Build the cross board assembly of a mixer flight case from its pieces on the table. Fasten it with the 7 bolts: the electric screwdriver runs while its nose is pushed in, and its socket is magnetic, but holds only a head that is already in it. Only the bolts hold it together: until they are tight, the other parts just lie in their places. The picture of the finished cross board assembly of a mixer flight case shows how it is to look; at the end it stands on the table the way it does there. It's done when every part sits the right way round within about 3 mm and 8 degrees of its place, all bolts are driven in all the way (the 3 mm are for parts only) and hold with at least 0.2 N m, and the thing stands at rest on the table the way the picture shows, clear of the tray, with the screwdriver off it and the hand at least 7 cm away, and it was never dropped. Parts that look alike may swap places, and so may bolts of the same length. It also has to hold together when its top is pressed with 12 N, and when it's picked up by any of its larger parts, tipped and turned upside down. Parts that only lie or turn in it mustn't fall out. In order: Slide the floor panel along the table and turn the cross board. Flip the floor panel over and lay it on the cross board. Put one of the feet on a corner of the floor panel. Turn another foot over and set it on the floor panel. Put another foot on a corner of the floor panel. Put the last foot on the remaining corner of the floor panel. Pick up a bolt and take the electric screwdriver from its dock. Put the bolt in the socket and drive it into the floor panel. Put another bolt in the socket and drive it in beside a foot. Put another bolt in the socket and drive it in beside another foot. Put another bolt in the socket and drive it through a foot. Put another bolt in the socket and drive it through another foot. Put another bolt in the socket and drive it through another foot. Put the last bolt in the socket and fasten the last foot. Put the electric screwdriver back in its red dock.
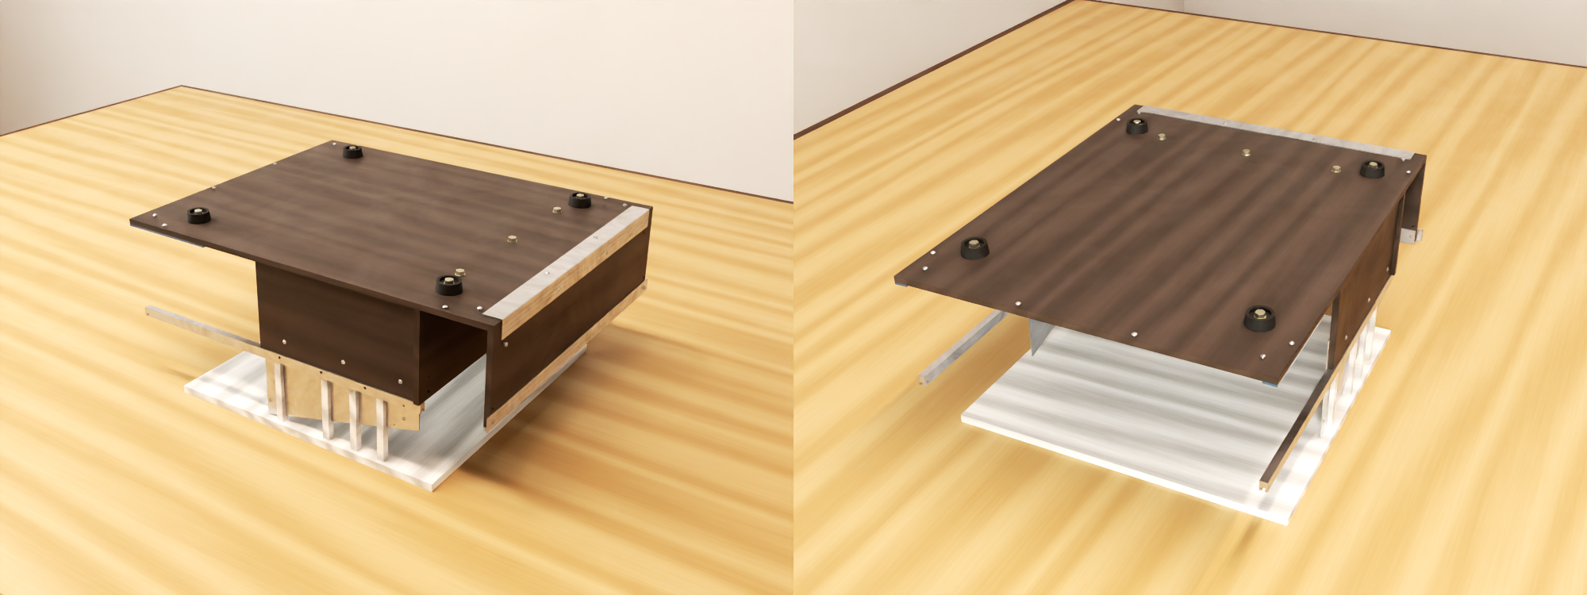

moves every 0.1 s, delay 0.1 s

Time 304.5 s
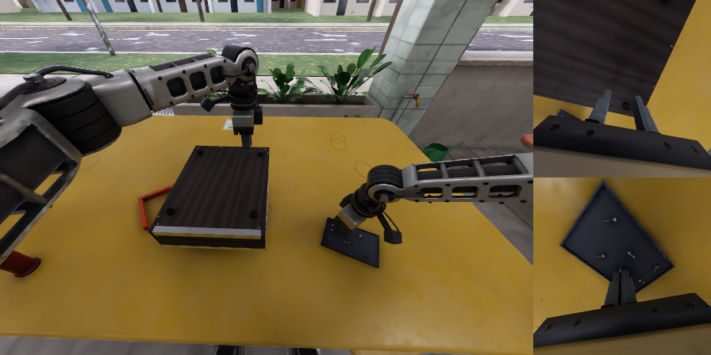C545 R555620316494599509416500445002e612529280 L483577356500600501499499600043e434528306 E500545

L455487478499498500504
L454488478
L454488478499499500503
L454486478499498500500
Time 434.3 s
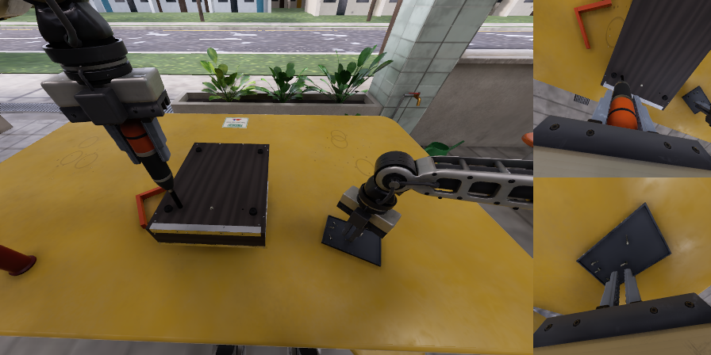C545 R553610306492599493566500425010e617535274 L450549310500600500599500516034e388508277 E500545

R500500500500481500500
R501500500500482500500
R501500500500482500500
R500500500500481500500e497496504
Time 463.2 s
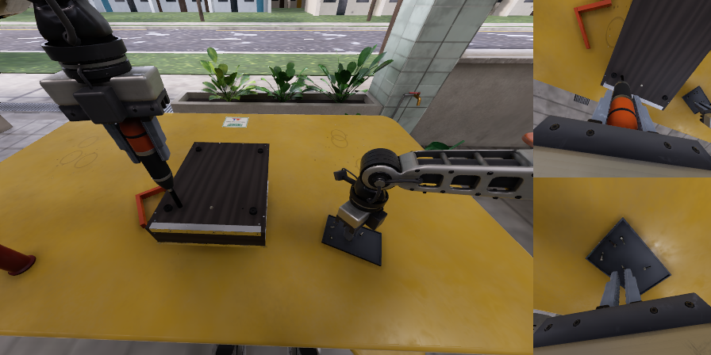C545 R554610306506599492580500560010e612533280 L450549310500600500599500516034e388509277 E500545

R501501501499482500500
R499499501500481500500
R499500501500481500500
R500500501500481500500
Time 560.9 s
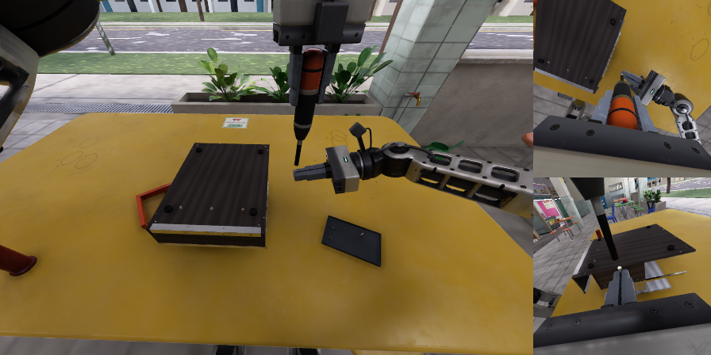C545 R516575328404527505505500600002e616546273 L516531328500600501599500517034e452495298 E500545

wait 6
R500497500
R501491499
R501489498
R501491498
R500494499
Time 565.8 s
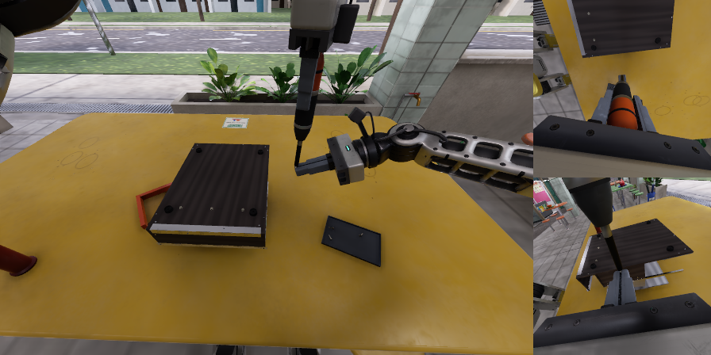C545 R516571327408539504505501600001e616539274 L516532328499600500531500595034e453491295 E500545

R500499500500500498500 L500499501501512500500
L500499501501524500500
L499499501501531500500
R500500499 L499499500501536499500e498502501
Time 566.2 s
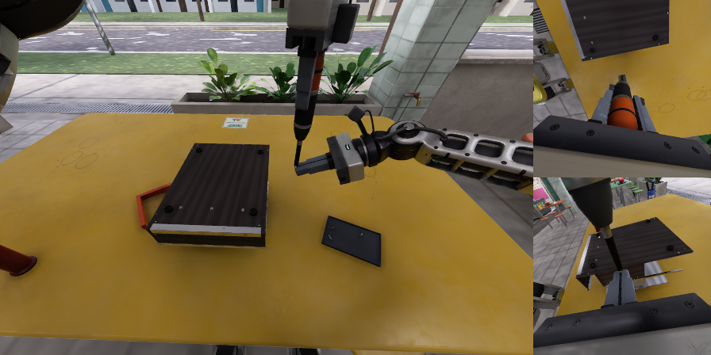C545 R516571327409541505505500600002e616539274 L516532328499600500549500587034e453492296 E500545

Re500497500 L500499500501539500500
L501499500501540500500
L500499501501533500500
L500500501501518500500
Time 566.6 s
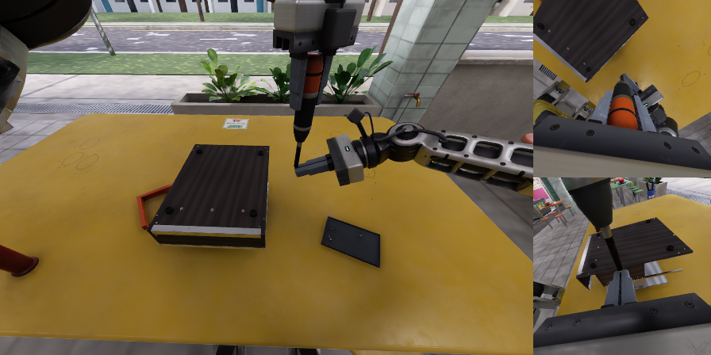C545 R516572327409540505505500600001e616539274 L516533328500600501585500552034e452493297 E500545

hold
hold
hold
hold
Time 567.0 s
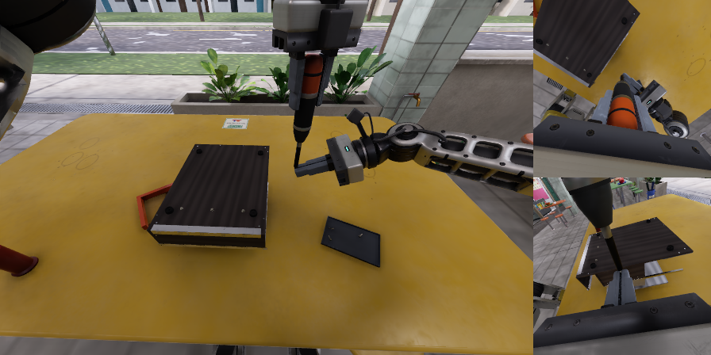C545 R516572327409540505505500600001e616539274 L516533328500600500593500538034e452494297 E500545

hold
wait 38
R500500500500500500515
R500500500500500500508
hold
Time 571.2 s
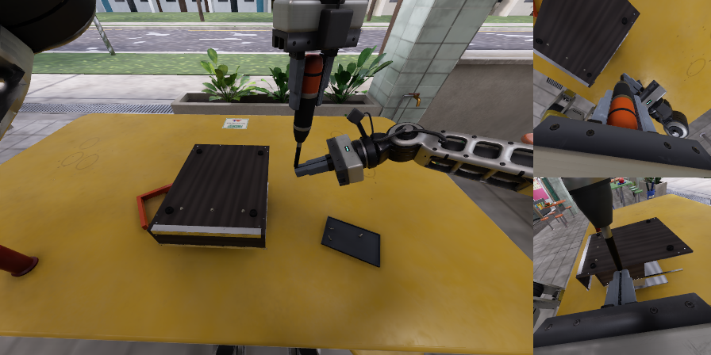C545 R516572327409540505505500600014e616539274 L516533328500600501592500538034e452494297 E500545

hold
hold
R505499499 L500499499499500500500
R513498498
R519500497501499496500 L499493500
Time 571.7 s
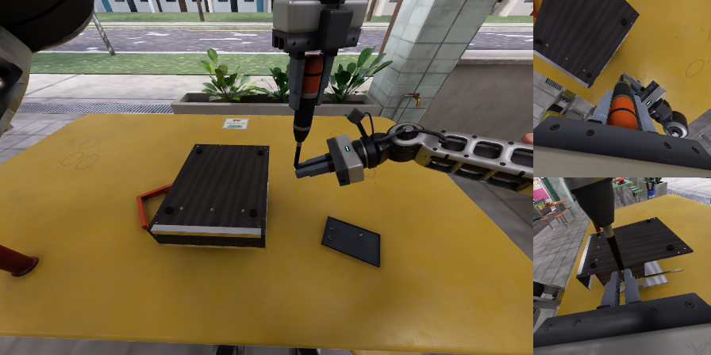C545 R517572327409540505505500600009e617539273 L516533328500600501592500538034e452494297 E500545

R523504495501497492500 L498486500
R523507492501495488500 L488485500500501500500
R522510491501495485500 L475489500500502500500
R521512491501495484500 L462492501500502499500
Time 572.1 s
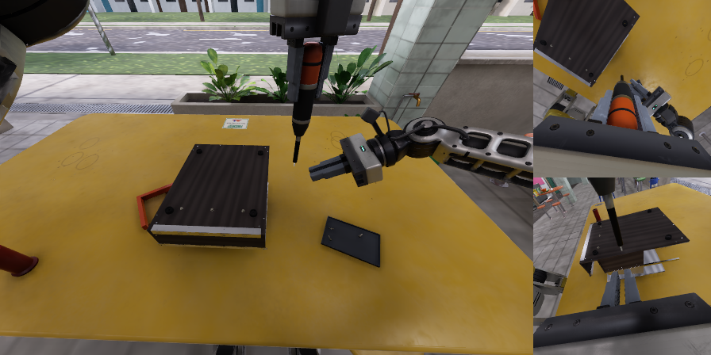C545 R526573325413550502501499600009e619536269 L514529328500600501593500538034e451493296 E500545

R522512491501494483500 L455494500500503500500
R523512491501494483500 L452496500500504500500e456494492
R523511491502494483500 L452496499500504500500
R522512491502494483500 L451495499500503500500e459497489
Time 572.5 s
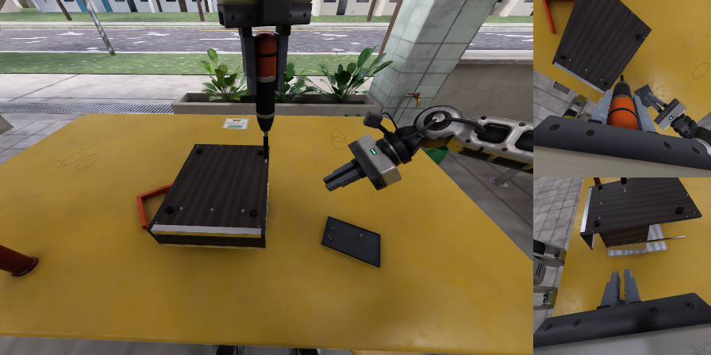C545 R536578321428569496492498600009e621532268 L496527328500600501594499533034e434491295 E500545

R521512492501494482500 L451496501500503501500
R519515492501494482500 L450499502499503501500e463502487
R517518493502494483500 L451500501499504500500e464500482
R517520494503494483500 L452501500500504500500
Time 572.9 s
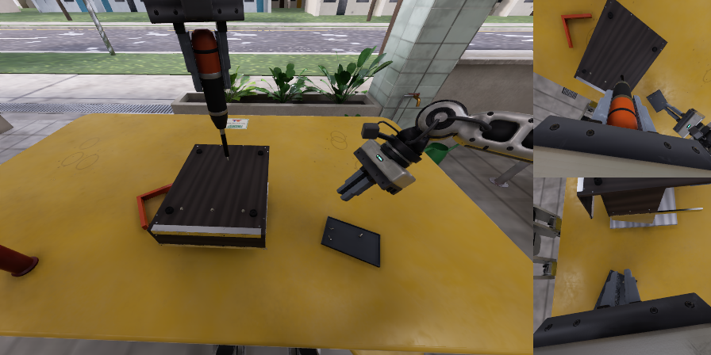C545 R545584317449586493483498599009e620530268 L474526328500600501596500529034e416492290 E500545

R516520494504494483500e497495505 L452503499500503500500
R516520495505494484500 L451505500500503500500
R516519495505494484500 L451506501500503500500e470511483
R517519495505495484500 L452508501500503501500
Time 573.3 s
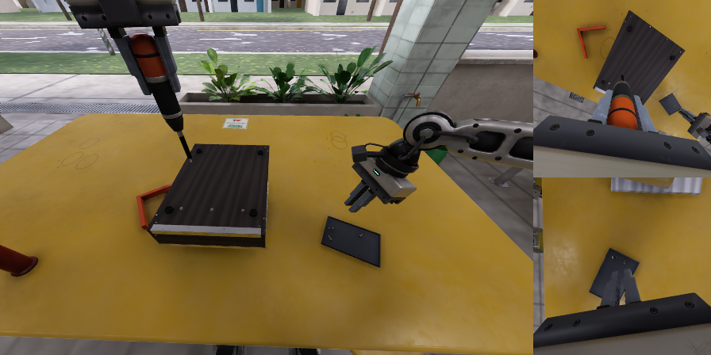C545 R552592315472596494474498596009e620528270 L453527328501600501597499523034e401495283 E500545

R516520496506495484500 L454509501500504501500
R516520496506494484500 L459509500
R516518496506494484500 L465506500500502500500
R517517496505494484500 L473503500500502500500
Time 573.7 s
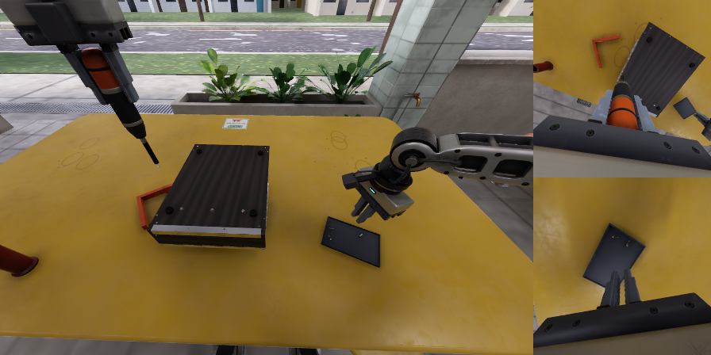C545 R559601313496600501465497594009e618528272 L433532329500600501598500519034e390501276 E500545

R516516497505495485500 L482501500500502500500
R514514498505495486500 L490500501
R511512498505496488500 L496499500
R508510498503497491500
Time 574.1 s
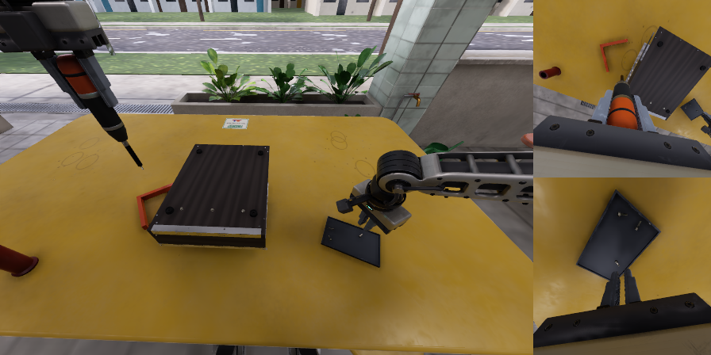C545 R566608312518598510457499590009e616530275 L425533329500600501599500516034e386504272 E500545

R506507498502498494500
R503504499
hold
hold
